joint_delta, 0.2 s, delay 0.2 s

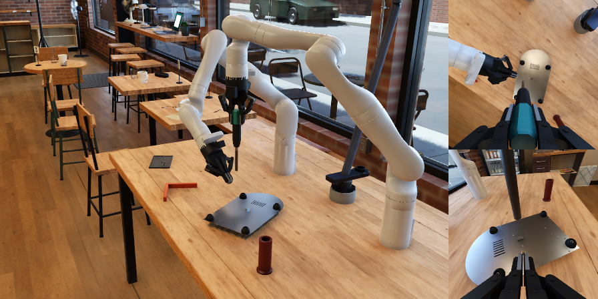R joints -26 48 -27 110 -42 51 133, 440 -140 884, -15 79 -59, 99 12 -8, 1. L joints 35 40 -38 43 24 102 82, 430 -89 1127, -1 0 -100, -61 79 1, 27. Camera 1146 1254 1576, -42 -84 -35, -90 44 0

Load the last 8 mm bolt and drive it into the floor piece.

R508511465515483460551499 L501500500498500502500490
